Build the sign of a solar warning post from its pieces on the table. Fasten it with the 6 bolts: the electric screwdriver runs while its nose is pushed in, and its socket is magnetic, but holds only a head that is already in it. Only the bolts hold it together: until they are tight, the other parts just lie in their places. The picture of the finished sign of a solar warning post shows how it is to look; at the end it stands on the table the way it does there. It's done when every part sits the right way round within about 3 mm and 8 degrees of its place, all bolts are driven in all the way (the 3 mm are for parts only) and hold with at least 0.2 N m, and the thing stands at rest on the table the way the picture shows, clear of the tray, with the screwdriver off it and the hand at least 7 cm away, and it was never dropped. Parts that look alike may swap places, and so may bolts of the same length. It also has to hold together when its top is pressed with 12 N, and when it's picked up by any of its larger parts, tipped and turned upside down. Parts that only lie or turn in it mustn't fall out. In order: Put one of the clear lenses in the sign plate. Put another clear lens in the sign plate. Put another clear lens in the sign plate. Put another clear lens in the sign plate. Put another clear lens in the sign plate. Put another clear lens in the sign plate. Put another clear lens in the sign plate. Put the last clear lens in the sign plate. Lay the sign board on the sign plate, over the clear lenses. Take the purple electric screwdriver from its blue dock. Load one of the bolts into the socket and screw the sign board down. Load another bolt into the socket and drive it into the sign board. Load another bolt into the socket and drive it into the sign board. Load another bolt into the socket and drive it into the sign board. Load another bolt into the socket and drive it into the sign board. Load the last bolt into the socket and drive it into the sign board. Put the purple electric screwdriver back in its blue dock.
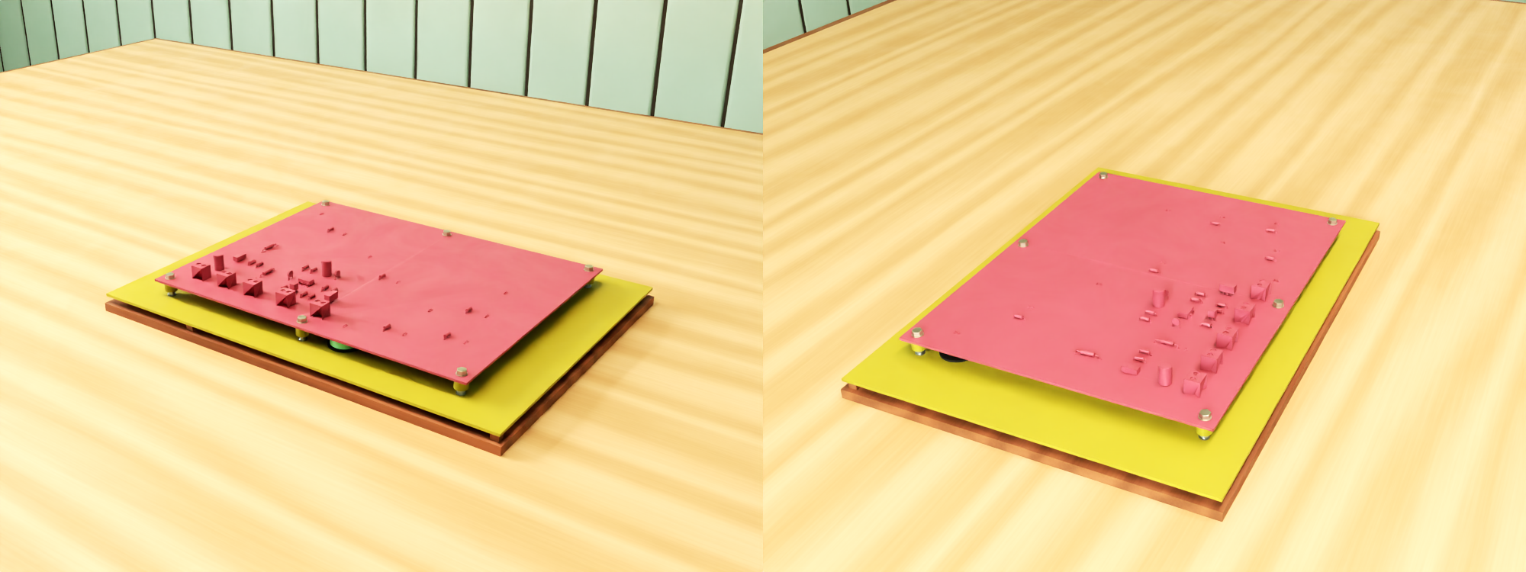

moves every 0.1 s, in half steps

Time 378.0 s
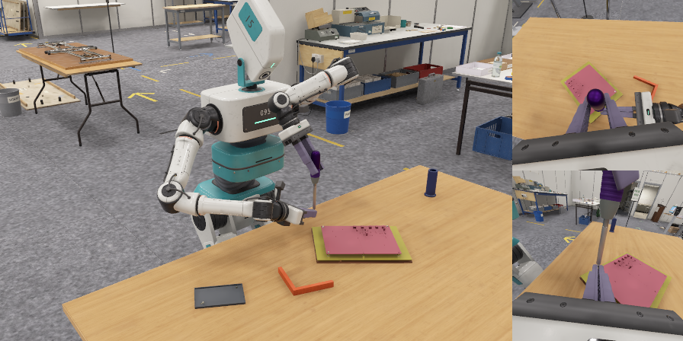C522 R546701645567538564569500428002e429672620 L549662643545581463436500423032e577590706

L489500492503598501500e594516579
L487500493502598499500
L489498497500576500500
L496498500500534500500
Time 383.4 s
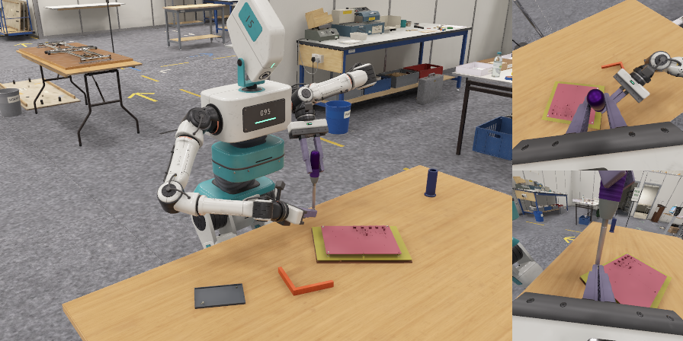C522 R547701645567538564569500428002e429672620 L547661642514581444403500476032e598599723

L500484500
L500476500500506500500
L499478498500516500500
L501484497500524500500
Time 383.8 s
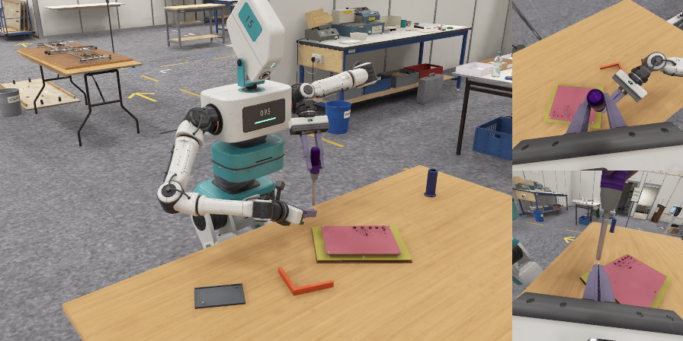C522 R546701645567538564569500428002e429672620 L547658642511582443402500482032e599598725

L501486497500528500500
L500486500500528500500
L498488501498524501500
L498492501498516501500
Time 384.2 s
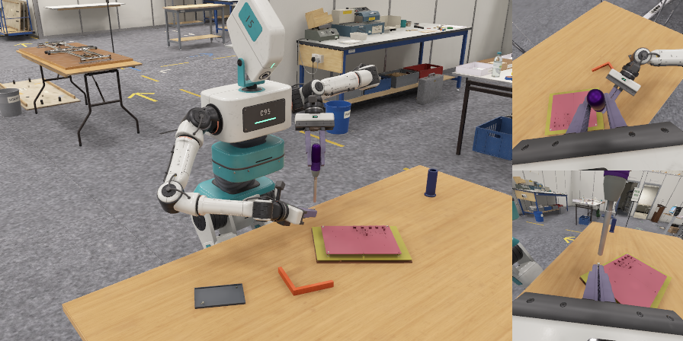C522 R546701645567538564569500428002e429672620 L547655642499581442400500502032e604602731

hold
hold
hold
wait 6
L500500500
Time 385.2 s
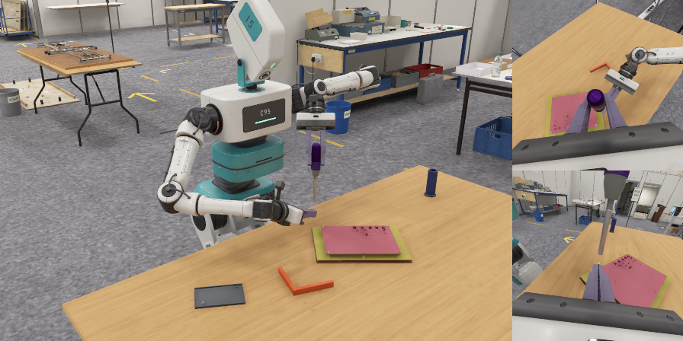C522 R546701645567538564569500428002e429672620 L547655642497581442400500505032e604602732

L500508500
L498516501
L498522501
L499522503
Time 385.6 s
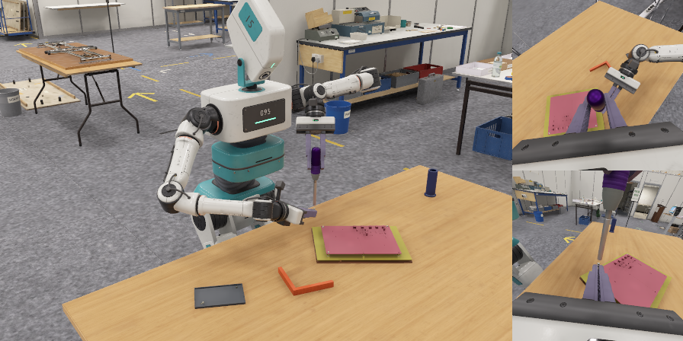C522 R546701645567538564569500428002e429672620 L546659642497581442400500505032e605604731

L501518502
L503510501
L500506500
L500504500
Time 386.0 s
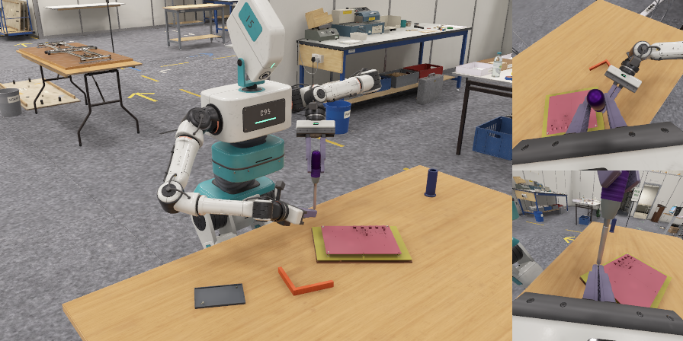C522 R546701645567538564569500428002e429672620 L547662642497581442400500505032e605605731

L502502499
L502500499
hold
L501498502
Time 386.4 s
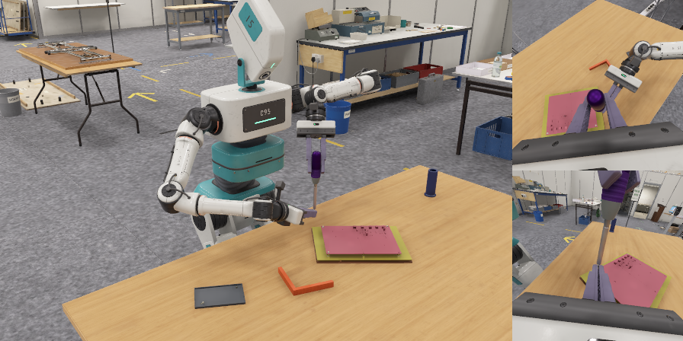C522 R547701645567538564569500428002e429672620 L547662642497581442400499505032e605606731

hold
L499500503
L496500502
L496500500
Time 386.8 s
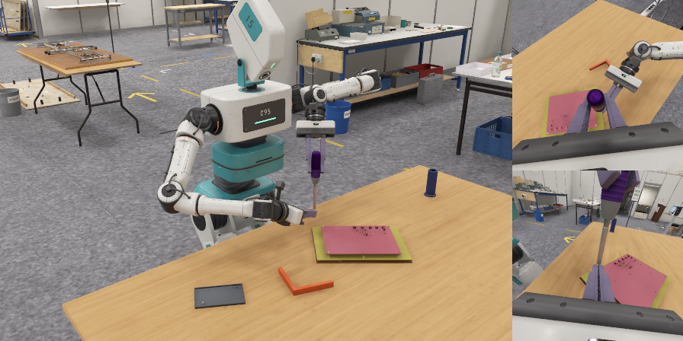C522 R546701645567538564569500428002e429672620 L546662642497581442400500505032e605605731

L496500497502502499500
L498500496
hold
L501500502
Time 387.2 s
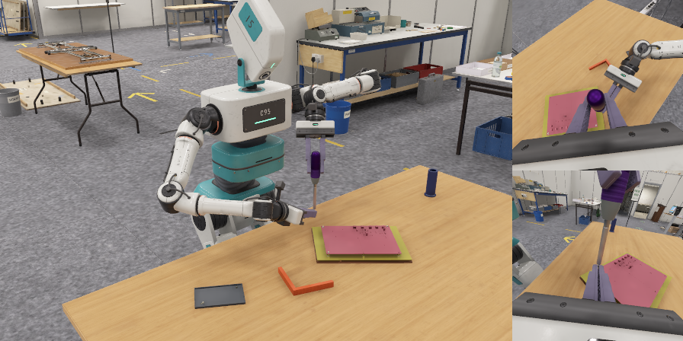C522 R546701645567538564569500428002e429672620 L546662641497582443400501506032e605605730

hold
L501500502
hold
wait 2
L501500502500490500500
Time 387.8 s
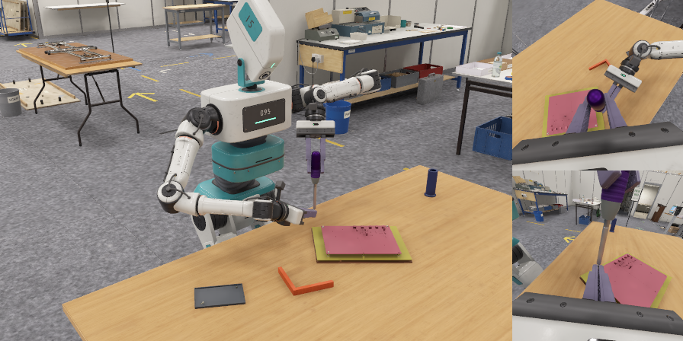C522 R546701645567538564569500428002e429672620 L546662642497582442400500506032e605605730

L505498502500456500500
L510498502500424500500
L510498502500412500500
L509498504500410500500
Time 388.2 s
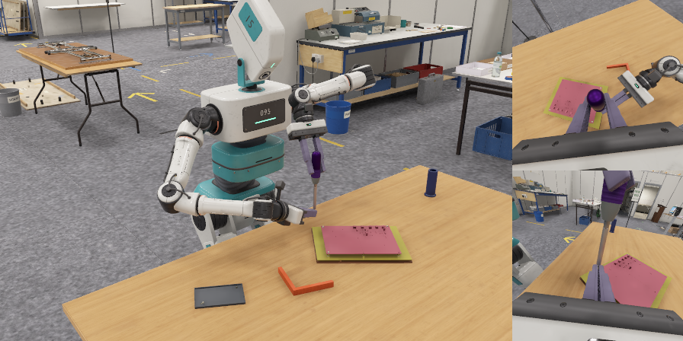C522 R547701645567538564569500428001e429672620 L548662642524582448409500458032e595598718

L508498507500410500500e412468425
L507496510500418500500
L504496507500440500500
R499502498500500500500
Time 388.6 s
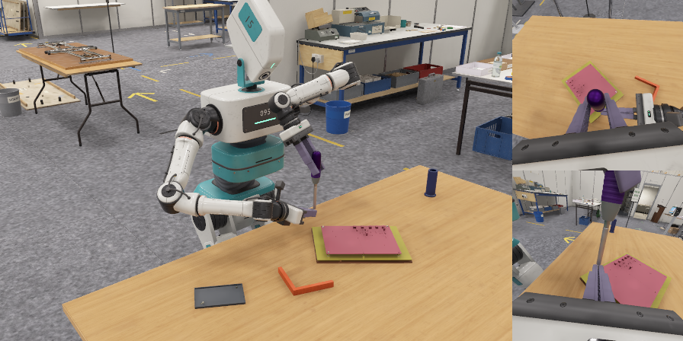C522 R546701645567538564569500428002e429672620 L550662643550582471449501414032e578594704

L499498498498532501500
L494498494500580500500
L492498493502598499500
R501500502 L490498494502598499500
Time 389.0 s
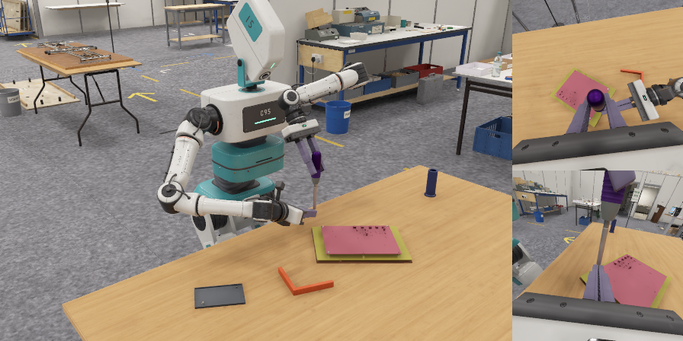C522 R546701645567537564569500428002e429672620 L549662642531581451415500447032e591596715

L488498495502594499500
L487498498500588500500
L491496500500556500500e534524547
hold
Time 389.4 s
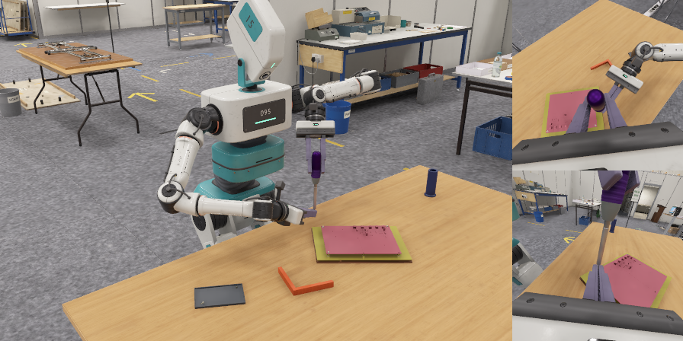C522 R547701645567538564569500428001e429672620 L547662642497581442400500504032e605605730

L496496500
hold
L501496502
hold
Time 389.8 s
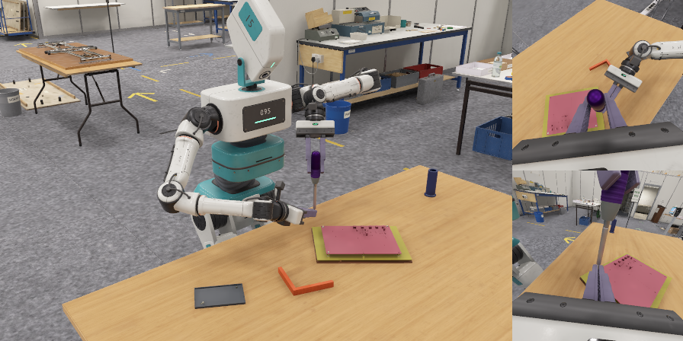C522 R547701645567537564569500428002e429672620 L546662642497582442400500505032e605605730

hold
L500498500
L500502500
R500504500498500501514
R500502500500500500508
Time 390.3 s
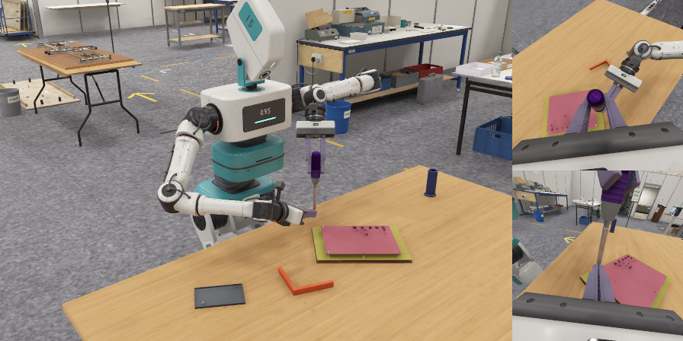C522 R546701645567538564569500428002e429671620 L547662641497582442400500505032e605605730

hold
hold
hold
hold
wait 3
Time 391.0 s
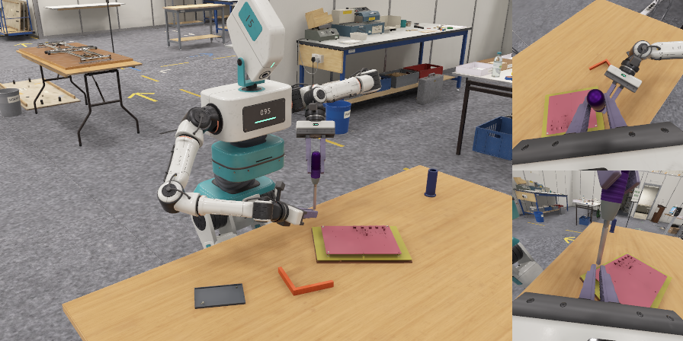C522 R546702645567538564569500428009e429672620 L547662642497582442400500505032e605605730

hold
hold
hold
hold
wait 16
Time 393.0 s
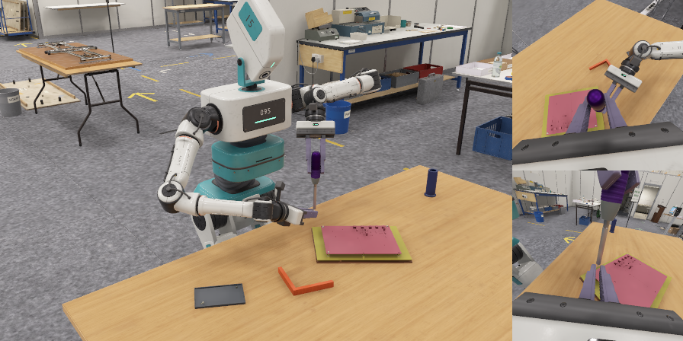C522 R546701645567538564569500428009e429672620 L547662642497582442400500505032e605605730

hold
hold
hold
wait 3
L500496500
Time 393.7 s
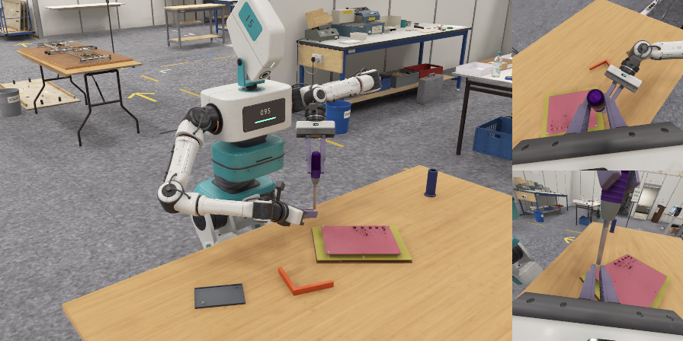C522 R546701645567538564569500428009e429672620 L547662642497582442400500505032e605605730

L498488501
R491496491 L499480503
R475492479498500501500 L501476502
R459496461494500506500 L510484493500498500500
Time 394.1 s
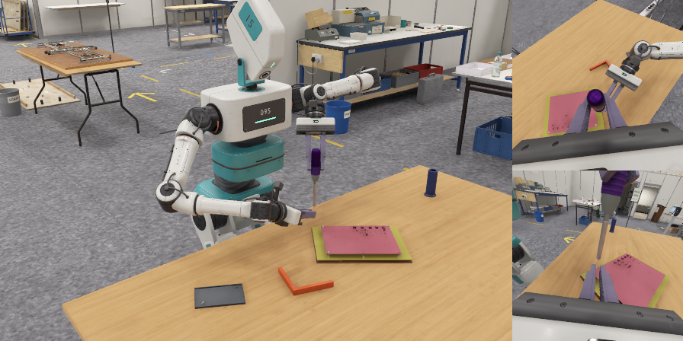C522 R544701642567538564569500428009e427670620 L547659642497582442400500505032e605604731

R444504442491500512500 L520500482500494500500
R434510429485500519500 L535516468500488500500
R428516425481500524500 L551524455500482500500
R425518424477500526500 L563528448502478499500
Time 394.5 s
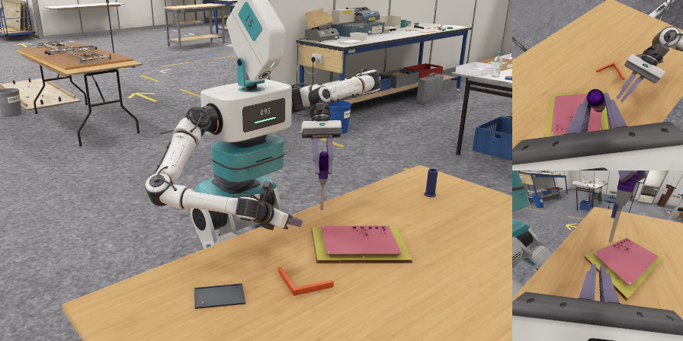C522 R530703628561553559569501427009e420662618 L554661635502582443400500496032e604606728

R424518425477500526500 L564530445500476500500
R423516423477500526500 L567532443500476500500
R423516421476500527500 L571534442499476498500
R423516421477502528500 L573532442499476498500
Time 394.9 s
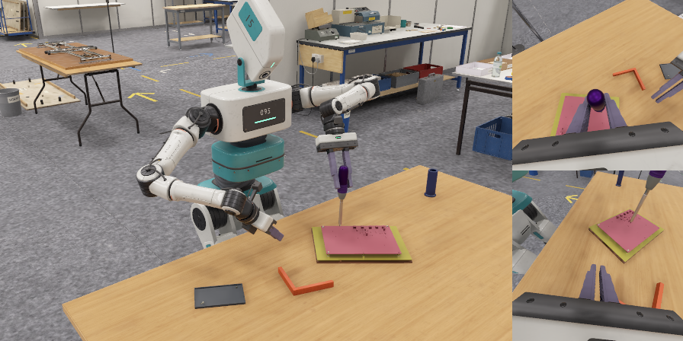C522 R512706610548574547568502427009e414654616 L569669622513583445403500478032e602610722

R422516422478502527500 L572528443497476499500e484514470
R420516423477500526500e488472495 L564532450497478499500
R420516423476500527500 L554538457497480499500
R421514420476502527500 L537542471497486499500
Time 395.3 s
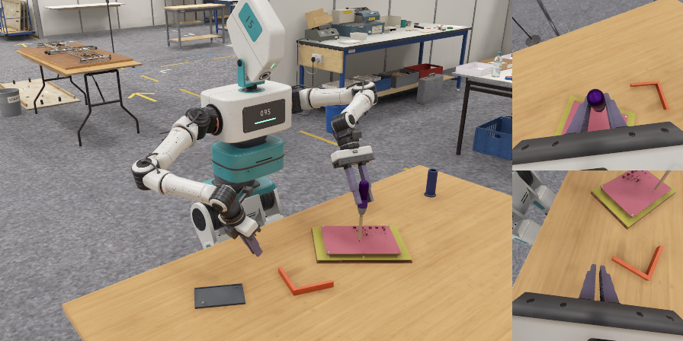C522 R495710593532589532567503426009e412648615 L584677611522582447408500461032e599615715

R422514422476502527500 L517538489
R420512423476502527500 L502524499
R420508423475502525500
R420508423475500525500
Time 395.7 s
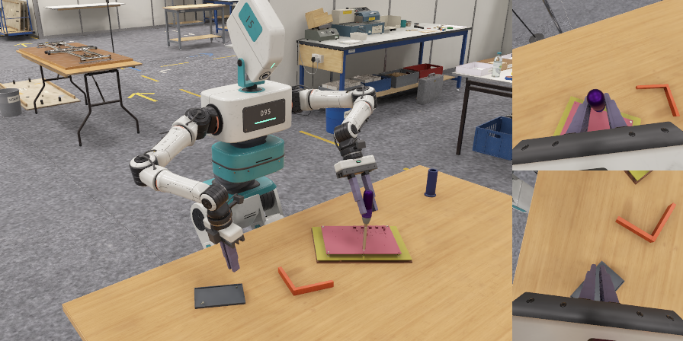C522 R477712575514598515565502424009e410645615 L586683609524581447409500459032e599618714

R420510423476502527500
R423510423477502526500
R425510424477502524500
R441516441481500519500
